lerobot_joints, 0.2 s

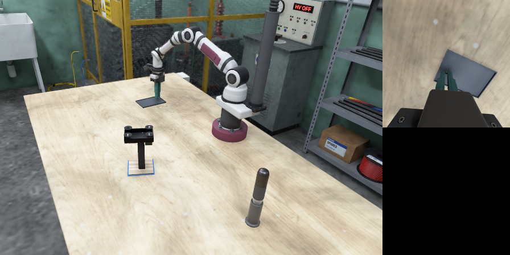R joints 73 59 69 -16 60 158, 146 -491 24, 0 -1 -100, 92 38 0, 6. Camera 830 913 728, -48 -72 -50, -85 52 6
{"j1.pos": 73.2, "j2.pos": 59.1, "j3.pos": 69.5, "j4.pos": -16.4, "j5.pos": 60.3, "j6.pos": 158.3, "grip.pos": 8}

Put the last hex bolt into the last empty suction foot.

{"j1.pos": 72.0, "j2.pos": 58.1, "j3.pos": 68.3, "j4.pos": -15.8, "j5.pos": 63.7, "j6.pos": 153.4, "grip.pos": 4}
